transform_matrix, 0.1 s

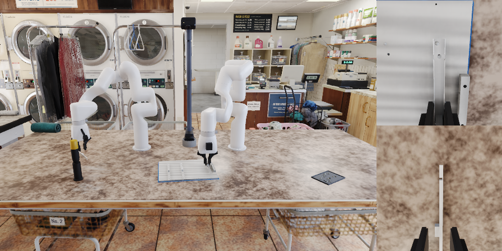R 194 -685 62, 0 0 -100, 65 -76 0, 26. L 404 99 57, 0 0 -100, -10 99 0, 11. Camera 1715 -6 627, -96 0 -27, 0 100 0
right matrix: 0.759 0.652 0.001 0.194 0.652 -0.759 0.005 -0.685 0.003 -0.003 -1.000 0.062; gripper: 0.026
left matrix: -0.995 -0.103 -0.003 0.404 -0.103 0.995 0.004 0.099 0.003 0.004 -1.000 0.057; gripper: 0.011

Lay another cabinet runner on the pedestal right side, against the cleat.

left matrix: -0.995 -0.104 -0.001 0.405 -0.103 0.995 -0.005 0.099 0.002 -0.005 -1.000 0.040; gripper: 0.000
